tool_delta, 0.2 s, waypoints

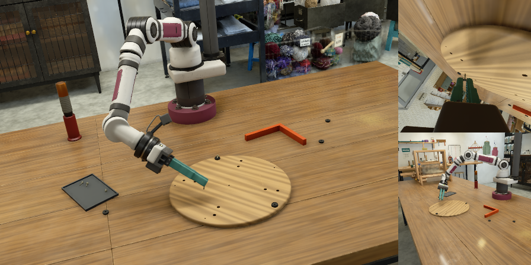R -50 566 877, 80 54 -26, 3 39 92, 6. Camera 634, -5 45 89, 99 10 0

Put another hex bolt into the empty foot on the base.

R481491546509485531494
